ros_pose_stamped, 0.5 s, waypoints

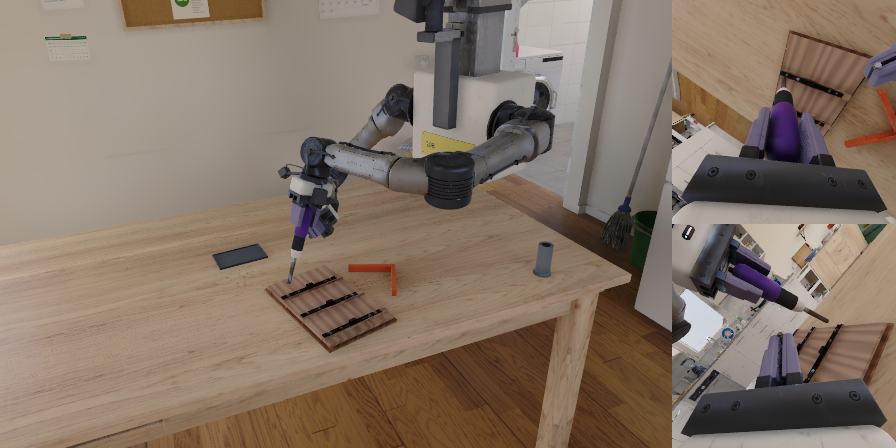R 508 -83 138, 70 70 12, 63 -54 -56, 3. L 585 -10 216, 35 -2 -94, -94 -3 -35, 34. Base. Camera 1193 999 763, -52 -74 -43, -81 59 -4
right_pose: {position: {x: 0.5080, y: -0.0826, z: 0.1377}, orientation: {x: -0.662, y: -0.059, z: -0.574, w: 0.478}}
right_gripper: {position: 0.0026}
left_pose: {position: {x: 0.5853, y: -0.0095, z: 0.2162}, orientation: {x: -0.704, y: 0.688, z: -0.134, w: 0.118}}
left_gripper: {position: 0.0340}
base: {forward: 0.0000, left: 0.0000, turn_left: 0.000}

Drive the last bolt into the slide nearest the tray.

right_pose: {position: {x: 0.5129, y: -0.0865, z: 0.1374}, orientation: {x: -0.665, y: -0.155, z: -0.618, w: 0.389}}
right_gripper: {position: 0.0000}
left_pose: {position: {x: 0.5819, y: -0.0321, z: 0.2989}, orientation: {x: -0.710, y: 0.698, z: -0.069, w: 0.059}}
left_gripper: {position: 0.0014}
base: {forward: 0.0001, left: 0.0003, turn_left: 0.001}
